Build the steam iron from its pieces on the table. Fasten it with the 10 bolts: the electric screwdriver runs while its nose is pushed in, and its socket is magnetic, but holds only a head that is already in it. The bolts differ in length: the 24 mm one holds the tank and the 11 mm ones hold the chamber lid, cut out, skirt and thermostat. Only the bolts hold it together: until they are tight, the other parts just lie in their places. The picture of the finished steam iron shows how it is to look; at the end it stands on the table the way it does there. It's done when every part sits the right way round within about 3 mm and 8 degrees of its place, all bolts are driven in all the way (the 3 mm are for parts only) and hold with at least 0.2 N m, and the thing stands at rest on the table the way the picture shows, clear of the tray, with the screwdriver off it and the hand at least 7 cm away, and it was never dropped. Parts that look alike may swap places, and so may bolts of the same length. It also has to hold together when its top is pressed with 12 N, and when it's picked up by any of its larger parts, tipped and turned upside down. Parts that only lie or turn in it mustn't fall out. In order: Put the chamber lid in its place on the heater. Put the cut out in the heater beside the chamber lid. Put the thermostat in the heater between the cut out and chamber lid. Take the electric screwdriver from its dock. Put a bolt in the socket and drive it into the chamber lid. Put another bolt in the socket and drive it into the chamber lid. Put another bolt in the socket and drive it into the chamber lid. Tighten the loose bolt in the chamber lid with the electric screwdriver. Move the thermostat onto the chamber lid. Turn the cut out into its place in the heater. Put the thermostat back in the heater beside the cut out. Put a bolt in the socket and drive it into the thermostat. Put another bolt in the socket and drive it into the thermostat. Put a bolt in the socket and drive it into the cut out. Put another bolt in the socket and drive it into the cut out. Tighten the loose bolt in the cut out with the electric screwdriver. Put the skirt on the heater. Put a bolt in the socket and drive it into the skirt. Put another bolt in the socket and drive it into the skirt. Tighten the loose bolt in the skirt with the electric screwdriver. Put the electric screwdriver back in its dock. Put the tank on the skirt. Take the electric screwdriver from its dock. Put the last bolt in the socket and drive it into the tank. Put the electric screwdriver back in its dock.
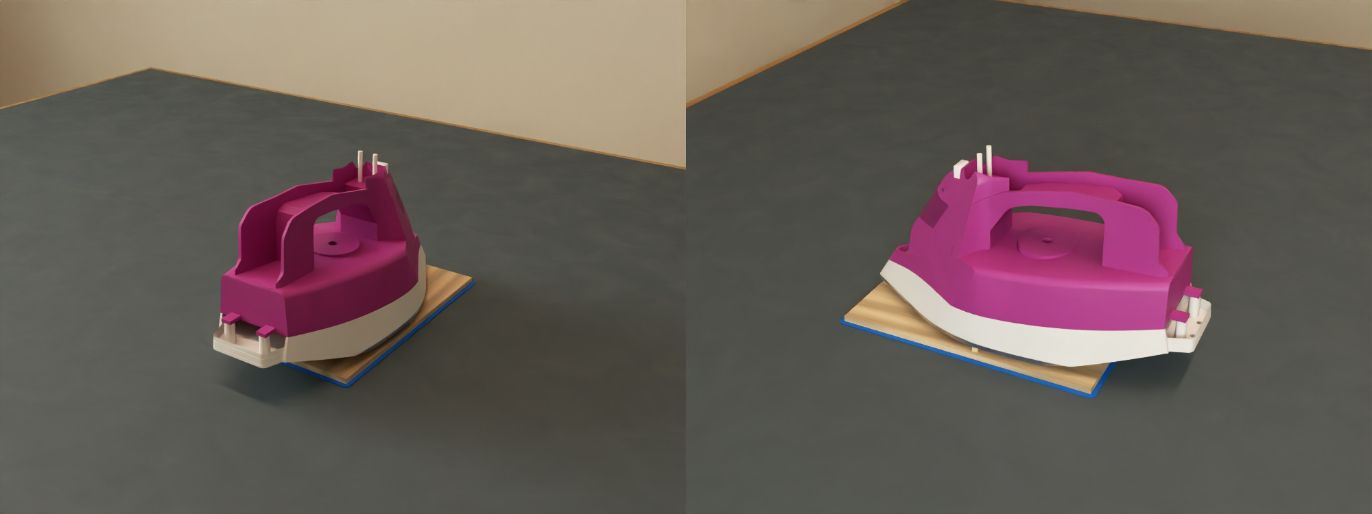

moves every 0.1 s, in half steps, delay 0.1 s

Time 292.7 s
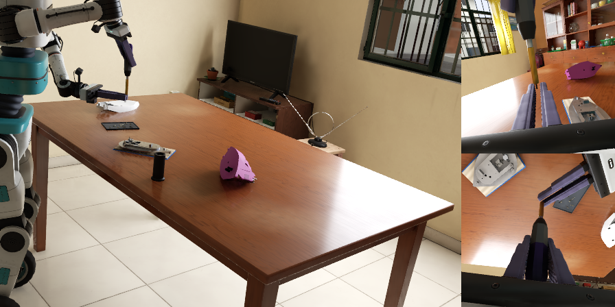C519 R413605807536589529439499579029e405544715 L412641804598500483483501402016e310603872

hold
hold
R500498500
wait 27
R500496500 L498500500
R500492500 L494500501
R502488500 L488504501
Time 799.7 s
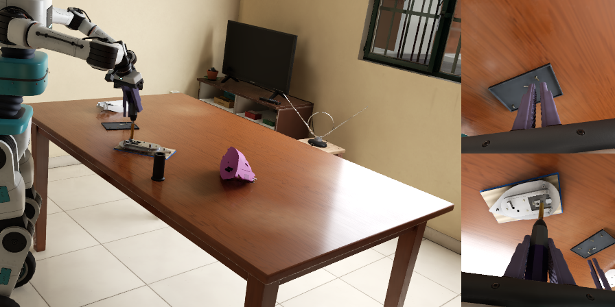C519 R426642771525589538418499557029e411575672 L406673844508593463598499519009e335575878

R500506500 L503530486500498502500
L503528490
R500502500 L501522494500498500500
L498514498
R498502500 L500506500
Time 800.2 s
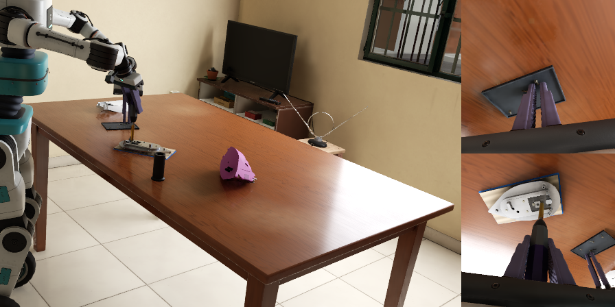C519 R426643771525589538418499557029e411576672 L406680841508593463598500521009e338578877

L500502500
R500500500
hold
L500502500500500500492
hold
hold
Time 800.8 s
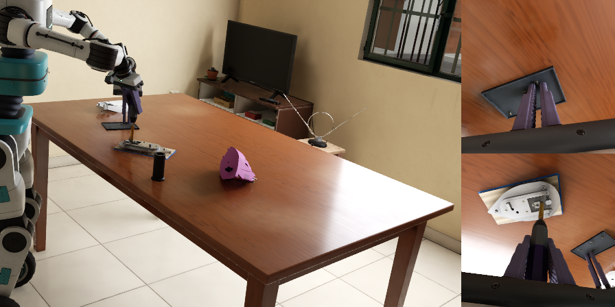C519 R426644771525589538418499557029e411576672 L406680841508593463598500521008e338578877

hold
hold
R500500500
R500502500
R500504500
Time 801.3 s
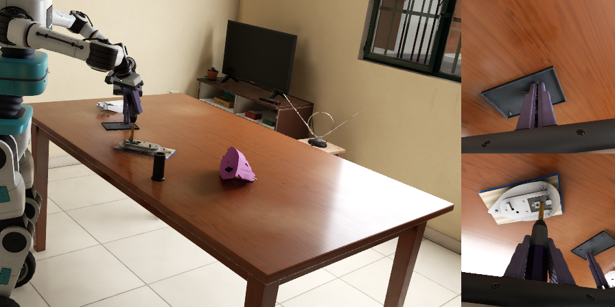C519 R426644771525589538418499557029e411576672 L406680841508593463598500521002e338578877

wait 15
L500502500500500500514
L500502500500500500506
L500502500500500500507
hold
L502500502
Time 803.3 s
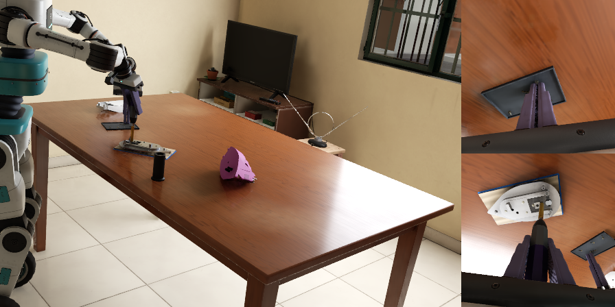C519 R426644771525589538418499557029e411576672 L406680841508593463598500521009e338578877

L502498502
L500496502
hold
L500500502
L500504500
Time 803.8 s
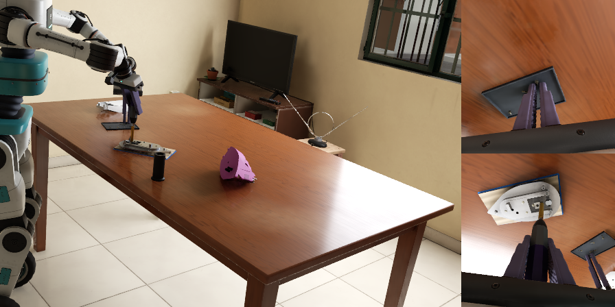C519 R426644771525589538418499557029e411576672 L406680841508593463598500521007e337578877

L500506500
hold
hold
L500502500500500500493
hold
hold
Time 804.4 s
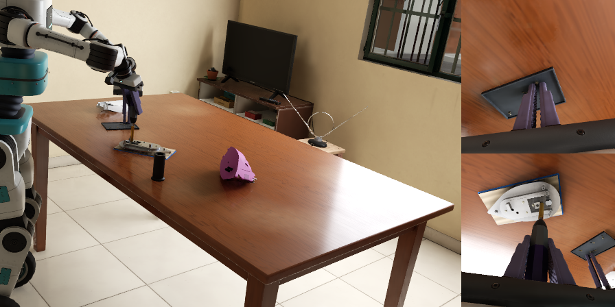C519 R426644771525589538418499557029e411576672 L406680841508593463598500521007e338578877

hold
hold
hold
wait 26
R500500500
R500504500 L498496500
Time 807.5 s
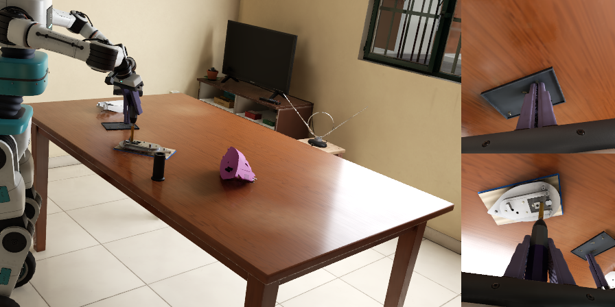C519 R426644771525589538418499557029e411576672 L407680841508593463598499521002e338578877

R500506500 L498486500
R500510500 L504474498501506494500
R500516500 L511470493499514488500
R500516500 L515474487498524478500
R500514500 L519480484499532466500
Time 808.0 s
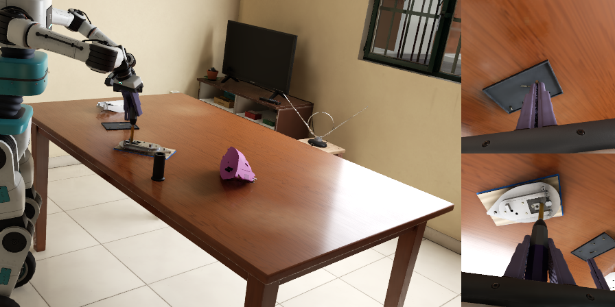C519 R426646771525589538418499557029e411577672 L408675840512592462599493514002e336576878

L526488480502542456500
L530492477502548448500
L530492475504548448500
L526492474506544448500
L524490474508542449500
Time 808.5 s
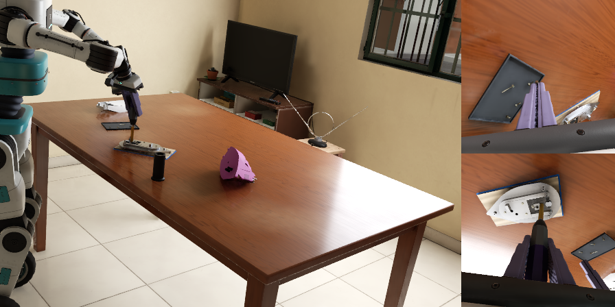C519 R426646772525589537418499557029e411577672 L414671834533583455584452474002e329578879

L524488476510540449500
L522486476510536451500
L520486476510534453500
L518484477512530453500
L516482477514526453500
